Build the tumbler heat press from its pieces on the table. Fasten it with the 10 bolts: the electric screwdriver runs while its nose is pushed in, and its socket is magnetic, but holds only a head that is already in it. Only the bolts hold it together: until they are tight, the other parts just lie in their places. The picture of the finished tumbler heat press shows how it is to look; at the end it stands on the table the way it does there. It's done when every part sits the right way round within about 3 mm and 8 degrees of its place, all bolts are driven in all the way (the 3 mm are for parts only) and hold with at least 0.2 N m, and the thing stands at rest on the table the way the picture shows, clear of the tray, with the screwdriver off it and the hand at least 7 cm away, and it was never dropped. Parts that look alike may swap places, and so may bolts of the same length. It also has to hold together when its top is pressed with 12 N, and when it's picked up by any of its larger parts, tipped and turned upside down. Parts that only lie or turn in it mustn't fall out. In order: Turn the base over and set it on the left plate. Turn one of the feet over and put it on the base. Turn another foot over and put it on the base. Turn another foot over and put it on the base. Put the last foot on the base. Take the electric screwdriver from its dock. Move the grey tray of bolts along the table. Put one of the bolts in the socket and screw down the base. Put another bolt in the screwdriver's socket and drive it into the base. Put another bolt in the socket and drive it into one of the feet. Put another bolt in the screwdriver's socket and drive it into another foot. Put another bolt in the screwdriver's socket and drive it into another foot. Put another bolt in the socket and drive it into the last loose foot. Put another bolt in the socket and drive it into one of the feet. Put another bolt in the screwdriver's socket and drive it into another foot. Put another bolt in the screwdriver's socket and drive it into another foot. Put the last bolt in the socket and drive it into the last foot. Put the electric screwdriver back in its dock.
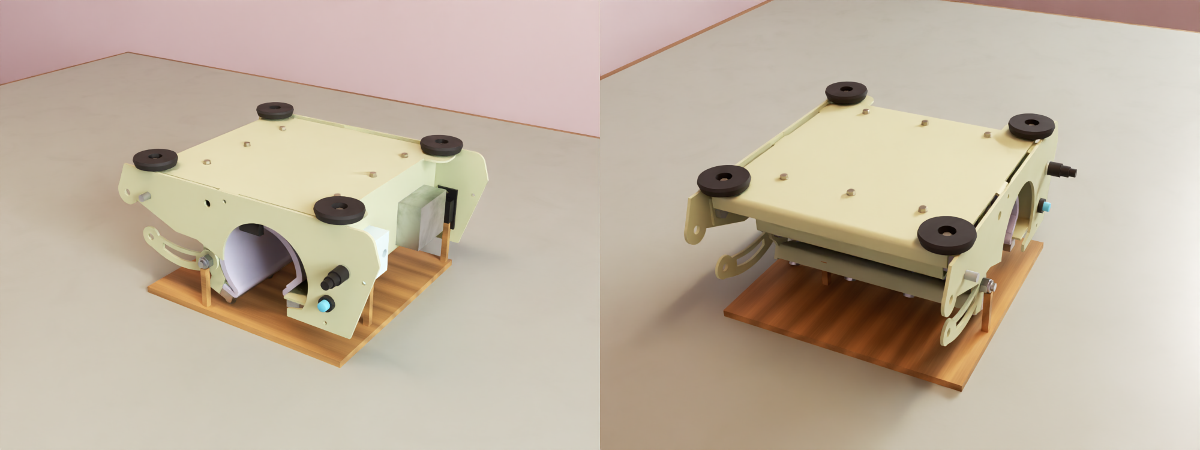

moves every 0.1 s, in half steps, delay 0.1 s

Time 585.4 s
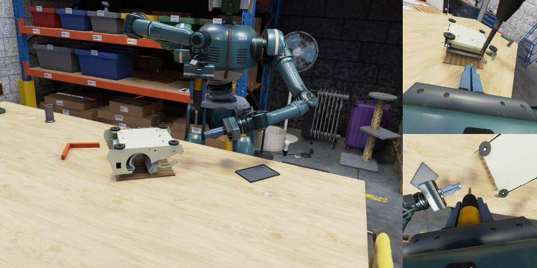C520 R499575561500600500400500499034e434514598 L506609558404525491489494599002e615586613

L459496500487504507500
L470498500
L482500499
hold
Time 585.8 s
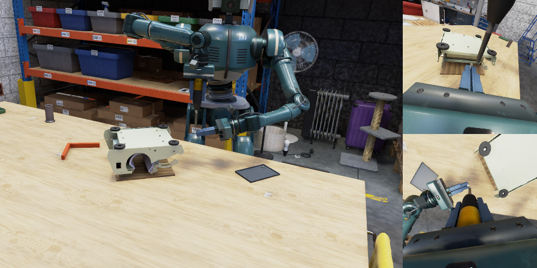C520 R499575561500600500400500499034e434514598 L500608558403522491491499600002e610588612

hold
L501500503498500499500
hold
L500500500
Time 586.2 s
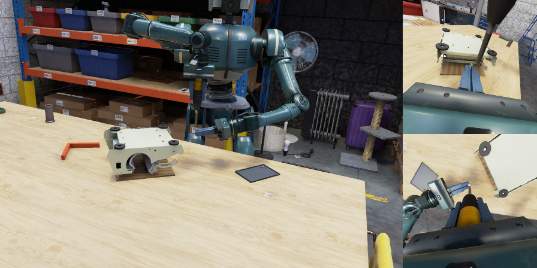C520 R499575561500600500400500499034e434514598 L499608558403522491491500600002e609588612

hold
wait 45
R502498496
R500502491
R500506488
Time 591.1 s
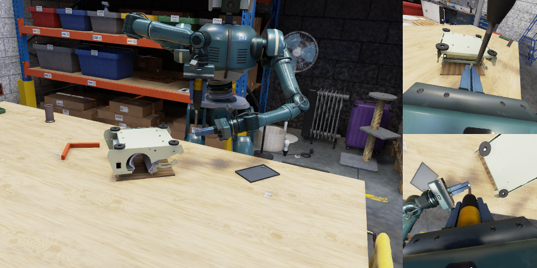C520 R499575561500600500400500499034e434514598 L499608558403522491491500600002e609588612

R498508487
R499510490
R500512496
R503512499 L500498500501500503500
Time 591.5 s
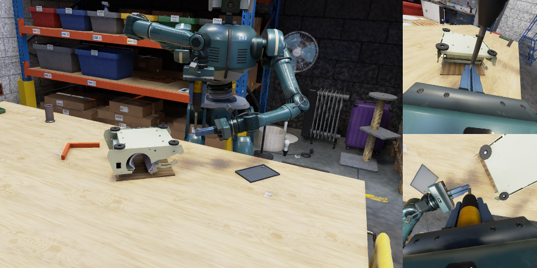C520 R499577559500600500400500499034e435516597 L499608558403522491491500600002e609588612

R502514501 L498496499500500509500
R501514503 L497494501499500518500
R499514502 L495492502497500526500
R499512502 L496490500496500528500
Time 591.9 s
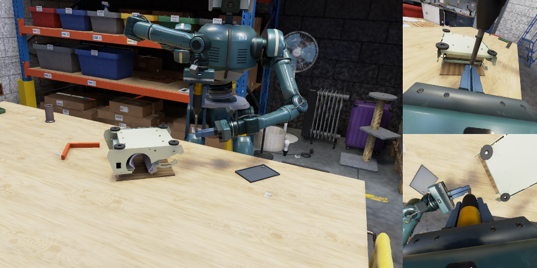C520 R500579558500600500400500499034e436516596 L499609558402518491491499600001e607591614

L497492501497500523500
R500506500 L497492501499500515500
R499502502
R499498502
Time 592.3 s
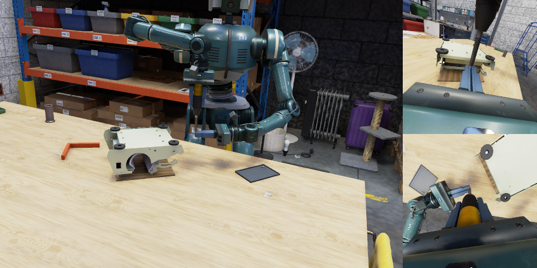C520 R500580558500600500400500499034e436517596 L499609558400502491491499600002e602597620

R499494502 L500494500
R499494502
hold
hold
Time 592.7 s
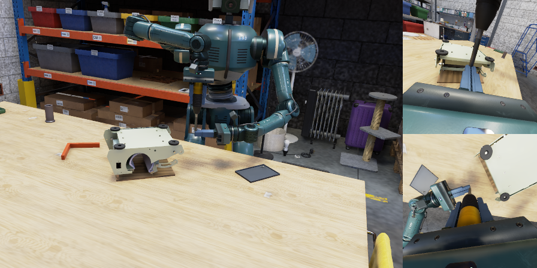C520 R499578558500600500400500499034e435516597 L499608558400502491491499600001e602597620

R500502500
hold
hold
hold
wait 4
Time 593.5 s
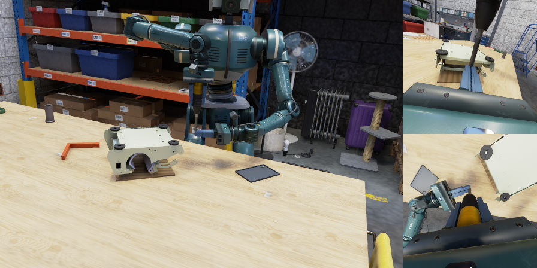C520 R499578558500600500400500499034e435516597 L499608558400502491491499600001e602597620

hold
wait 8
L500500500499500502514
L500500500499500502509
hold
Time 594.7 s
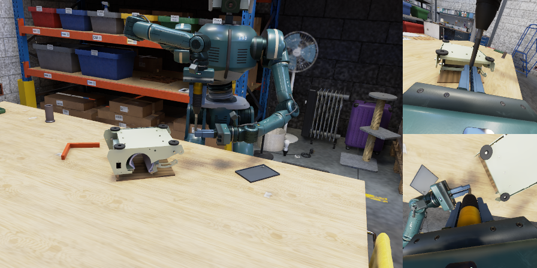C520 R499579559500600500400500499034e435516597 L499608558400501491491500600009e601597620

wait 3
R500498500
R500496500
R500494500
R500486500
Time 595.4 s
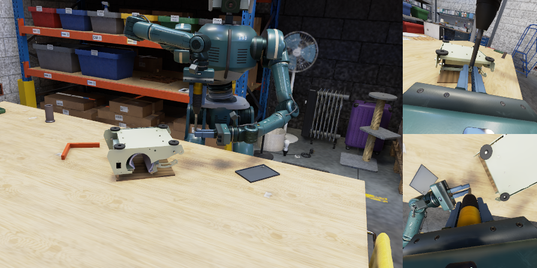C520 R499578559500600500400500499034e435516597 L499608558400501491491500600009e601597620

R500478500 L502500501501500498500
R496470500 L504500502
R486468501 L511502501501500494511
R465472501 L526504503505500482500
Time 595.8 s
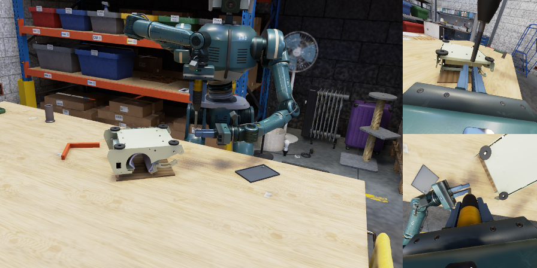C520 R499575559500600500400500499034e435515597 L499608558400502491491499600009e602597620

R443480503e460492528 L545506504509498471500
R419490506 L562512504519496460500
R401498506 L571520507531492455500
R392506505 L572530505543486455500
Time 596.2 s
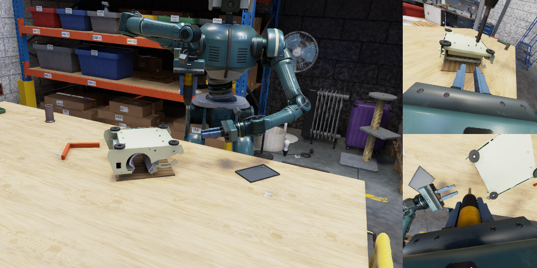C520 R488571559500600500400500499034e427514603 L508610559403522490489494599020e615588615

R391506504 L572534502549480456500
R391506504 L571536500551474457500e542412461
R390506506e451514560 L572536501550470459500
R390504506 L574536502548466458500
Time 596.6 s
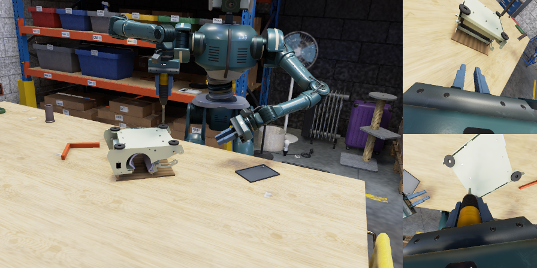C520 R465572560500600500400500499034e414518615 L523616560417555491470469590020e628569607

R394500506 L572534501544464458500
R394502506 L575536500540460456500
R395504504 L574534502537456457500
R400506505 L576532503534454455500
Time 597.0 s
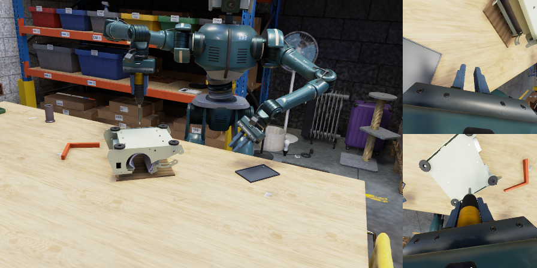C520 R439574561500600500400500499034e404523629 L541625560444582494433458561020e631555602

R412508502 L573532503528452456500
R435510503 L574532502522450455500
R460512503 L574532502520450454500e480476482
R481508501 L568526501516454458500
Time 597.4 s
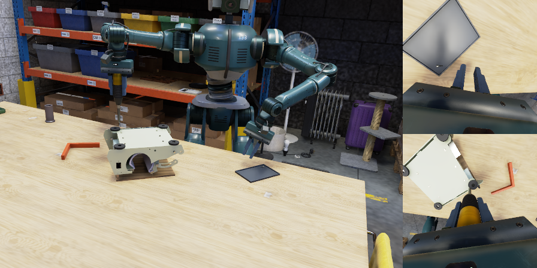C520 R422576562500600500400500499034e401525634 L557632561475597497406476525020e628549599

R496504500 L559522500510460465500
L545516502505470473500
L527508501502480483500
R502498501 L511504501
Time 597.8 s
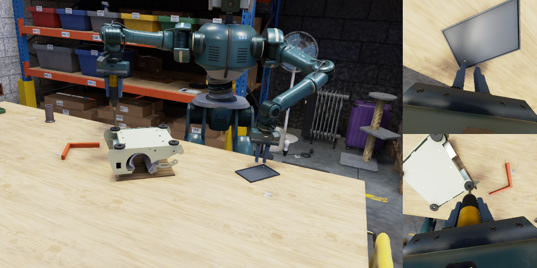C520 R421577562500600500400500499034e401525634 L568636561498600500400498498020e625548597

L502502501501498498500
hold
L500500500
R500498500
